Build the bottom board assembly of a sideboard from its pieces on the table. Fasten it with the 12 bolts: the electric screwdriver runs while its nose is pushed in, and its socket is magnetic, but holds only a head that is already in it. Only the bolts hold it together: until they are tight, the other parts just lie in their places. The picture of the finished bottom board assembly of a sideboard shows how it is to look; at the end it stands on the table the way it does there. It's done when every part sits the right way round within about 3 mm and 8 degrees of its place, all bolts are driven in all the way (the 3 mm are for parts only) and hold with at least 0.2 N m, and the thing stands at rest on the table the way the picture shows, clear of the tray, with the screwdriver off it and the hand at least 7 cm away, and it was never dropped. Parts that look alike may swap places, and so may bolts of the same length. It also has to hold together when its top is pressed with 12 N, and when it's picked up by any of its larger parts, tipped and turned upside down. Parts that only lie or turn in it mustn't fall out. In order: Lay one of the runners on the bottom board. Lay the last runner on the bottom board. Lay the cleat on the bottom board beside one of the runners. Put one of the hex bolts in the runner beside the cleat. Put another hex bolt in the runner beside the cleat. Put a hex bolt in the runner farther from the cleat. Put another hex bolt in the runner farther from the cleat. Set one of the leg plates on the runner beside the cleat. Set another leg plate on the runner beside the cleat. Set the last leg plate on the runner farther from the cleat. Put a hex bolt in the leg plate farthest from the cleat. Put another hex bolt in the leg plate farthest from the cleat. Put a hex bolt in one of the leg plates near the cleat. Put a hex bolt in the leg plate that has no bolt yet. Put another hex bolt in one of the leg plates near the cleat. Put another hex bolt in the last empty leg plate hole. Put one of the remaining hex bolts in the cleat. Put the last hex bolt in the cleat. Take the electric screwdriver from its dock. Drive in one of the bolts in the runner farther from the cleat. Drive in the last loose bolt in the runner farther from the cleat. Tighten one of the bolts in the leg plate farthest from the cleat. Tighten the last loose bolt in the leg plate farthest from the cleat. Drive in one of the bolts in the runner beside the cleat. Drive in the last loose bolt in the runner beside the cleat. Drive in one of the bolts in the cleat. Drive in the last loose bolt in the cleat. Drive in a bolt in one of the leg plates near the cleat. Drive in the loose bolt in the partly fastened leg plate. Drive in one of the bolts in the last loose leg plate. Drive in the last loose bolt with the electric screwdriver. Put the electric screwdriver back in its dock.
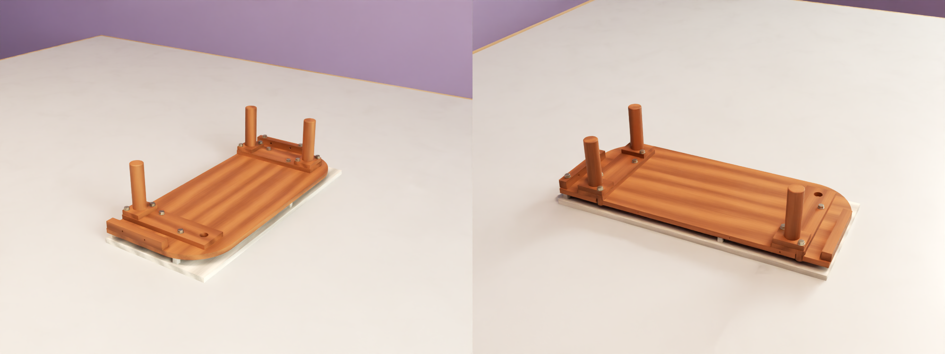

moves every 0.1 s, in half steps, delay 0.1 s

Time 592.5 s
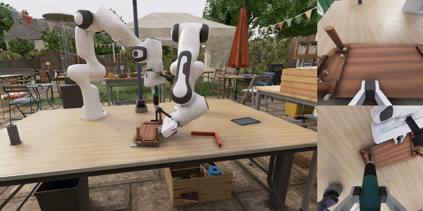C515 R497538487500600500454500411032e403431533 L497584452415552510512500599000e551456506

hold
hold
hold
hold
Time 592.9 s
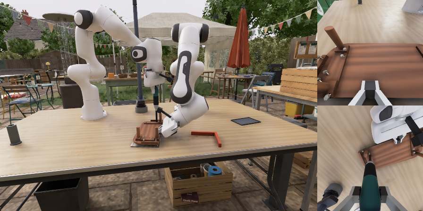C515 R497538487500600500454500411032e403431533 L497584452415552510512500599000e551456506

hold
hold
hold
hold
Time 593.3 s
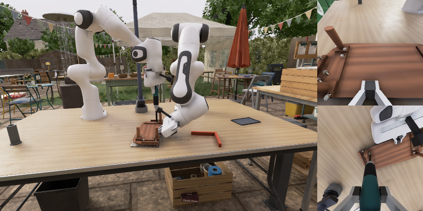C515 R497538487500600500454500411032e403431533 L497584452415552510512500599000e551456506

hold
hold
hold
hold
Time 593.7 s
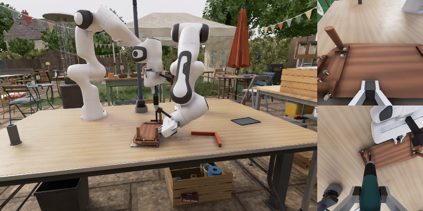C515 R497538487500600500454500411032e403431533 L497584452415552510512500599000e551456506

hold
R500498500500504500500
R500496500500512500500
R500496500500520500500
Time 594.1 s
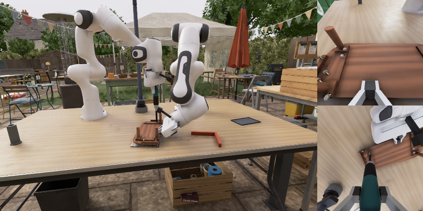C515 R497538487500600500453500411032e403431533 L497584452415552510512500599000e551456506

R500498500500528500500
R500498500500532500500
R500498500500534500500
R500498500500528500500
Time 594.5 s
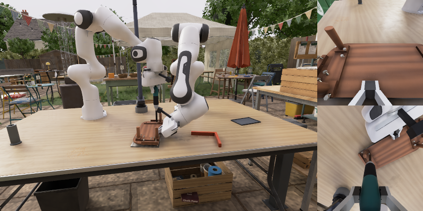C515 R497538487500600500438500422032e403431533 L497584452415552510512500599000e551456506

R501500502500516500500
R501500502500506500500
R501500502500502500500
R500500500
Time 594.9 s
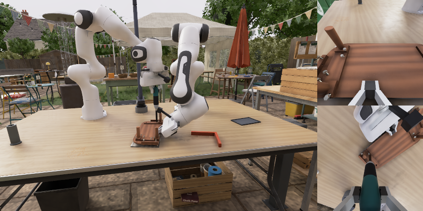C515 R497538487500600500427500431032e403431533 L497584452415552510512500599000e551456506

R500502500
hold
hold
hold
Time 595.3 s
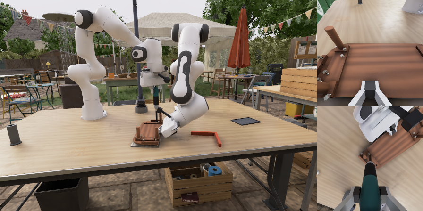C515 R497539487500600499427500432032e403431533 L497584452415552510512500599000e551456506

hold
hold
hold
hold
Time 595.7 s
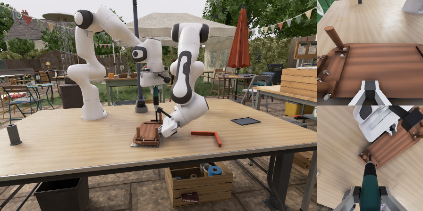C515 R497539487500600499427500432032e403431533 L497584452415552510512500599000e551456506

hold
hold
hold
hold
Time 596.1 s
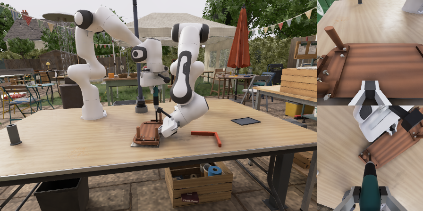C515 R497539487500600499427500432032e403431533 L497584452415552510512500599000e551456506

R500500500
R500502500
R500504500
R500506500
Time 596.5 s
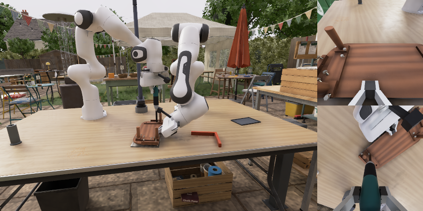C515 R497539487500600499427500432032e403431533 L497584452415552510512500599000e551456506

R500510500
R499510498
hold
hold
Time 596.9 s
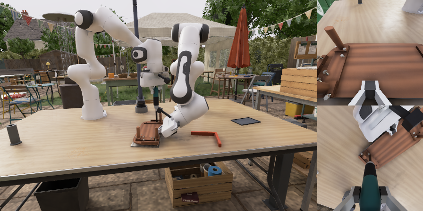C515 R498539487500600500427500432032e403431532 L497584452415552510512500599000e551456506

R498508501
hold
hold
hold
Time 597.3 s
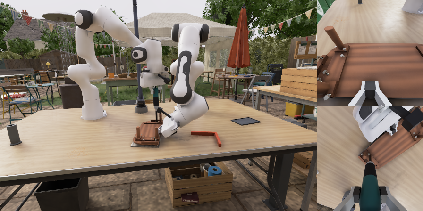C515 R497539487500600500427500432032e403431532 L497584452415552510512500599000e551456506

R500508500
hold
hold
hold
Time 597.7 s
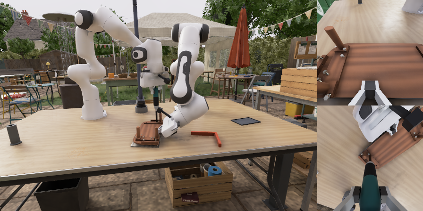C515 R498539487500600500427500432032e404431532 L497584452415552510512500599000e551456506

hold
hold
hold
hold
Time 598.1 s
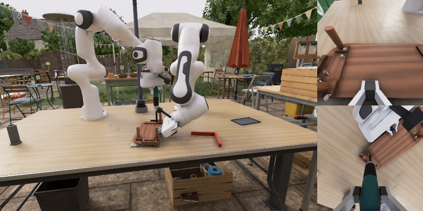C515 R498539487500600500427500432032e404431532 L497584452415552510512500599000e551456506

R499508498
R500508500
hold
hold
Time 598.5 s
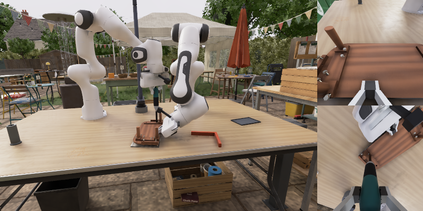C515 R498540487500600500427500432032e404431532 L497584452415552510512500599000e551456506

hold
hold
R498508501
hold
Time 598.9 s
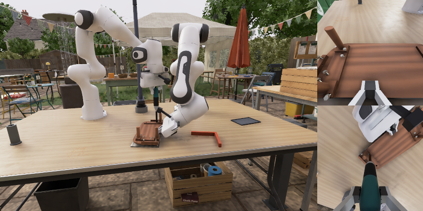C515 R498540487500600500427500432032e404431532 L497584452415552510512500599000e551456506

hold
hold
hold
R498508501
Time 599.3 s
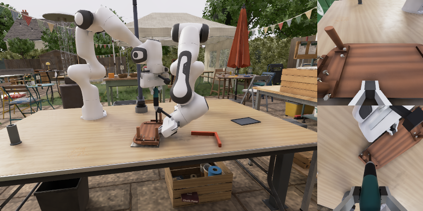C515 R498540487500600500427500432032e404431532 L497584452415552510512500599000e551456506

hold
hold
hold
hold
